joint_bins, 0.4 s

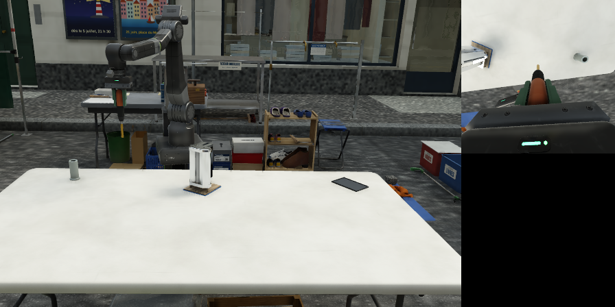R joints 37 19 77 0 85 -21, 376 -319 1141, -1 1 -100, -28 -96 -1, 29. Torso joints 445. Base. Camera 2295 -313 1518, -92 25 -31, 25 97 2

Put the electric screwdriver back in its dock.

163 150 112 128 122 93 0 128 128 128 128
